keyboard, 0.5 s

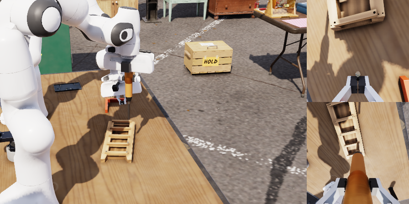R -85 622 1514, 0 100 0, 97 0 -23, 34. L -131 868 1802, 14 88 -46, -97 22 13, 2. Camera 940, 1 43 90, 100 -2 0

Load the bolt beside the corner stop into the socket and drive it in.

R> a31 r18 w108 x34 L> a19 r30 s5 k32 q11 j3 x2
